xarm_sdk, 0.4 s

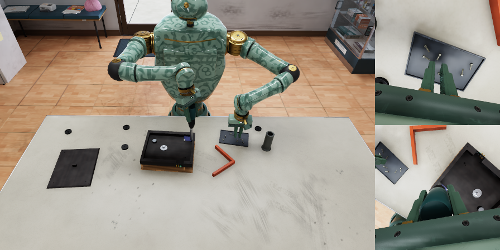R 498 11 204, 18 18 -97, 73 -68 0, 37. L 440 243 34, 0 0 -100, -6 -100 0, 11. Base. Camera 1406 -3 991, -74 -1 -68, -1 100 0
right.set_servo_cartesian([498.1, 11.0, 204.2, 179.8, -14.7, 47.0])
right.set_gripper_position(289)
left.set_servo_cartesian([440.2, 243.2, 34.3, -180.0, 0.0, -3.4])
left.set_gripper_position(86)
base.move(0.0, 0.0, 0.0)

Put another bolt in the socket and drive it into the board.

right.set_servo_cartesian([497.8, 11.9, 199.0, 180.2, -14.7, 47.0])
right.set_gripper_position(1)
left.set_servo_cartesian([440.5, 243.3, 34.3, -180.0, 0.1, -3.3])
base.move(0.0, 0.1, 0.0)
